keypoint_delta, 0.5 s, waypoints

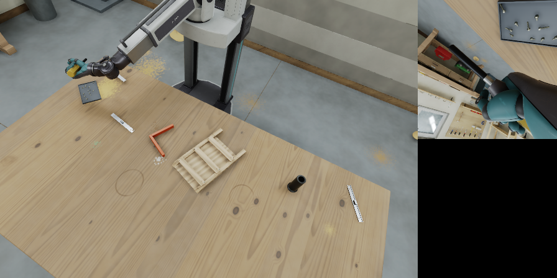R -640 752 896, -84 -48 24, -52 85 -11, 0, tips 36 65 101, 19 32 73, 5 29 74, -8 26 68, -20 27 68. Base. Camera 943, 6 84 54, 100 -7 0

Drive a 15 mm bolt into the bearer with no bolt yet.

R484485465540558611534548597t498502500i501499494m500500500r500501491l503501485
